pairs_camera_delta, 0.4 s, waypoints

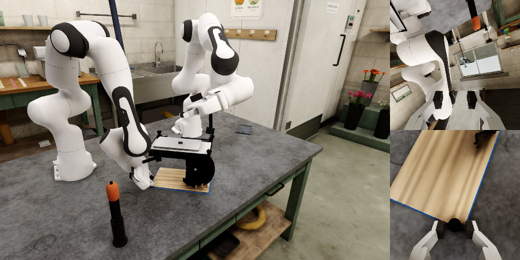R -194 219 1026, 56 69 46, 23 40 -89, 30. L -36 -55 830, -89 40 -23, 28 7 -96, 37. Camera 649, 2 -91 -41

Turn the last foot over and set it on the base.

R: position x=-1 y=+0 z=+0 grip=-17 | L: position x=+0 y=+0 z=+0
